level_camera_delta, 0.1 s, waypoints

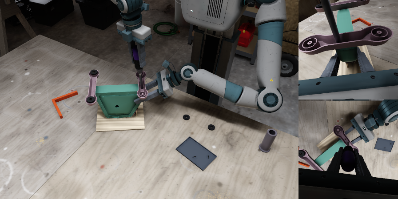R -40 648 877, 10 99 5, 75 -4 -66, 33. L -51 855 892, -86 51 -6, -7 -1 100, 47. Base. Camera 976, 0 70 72, 100 0 0

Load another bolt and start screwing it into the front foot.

R500500498500502500491 L500501499499500500490 B500500500
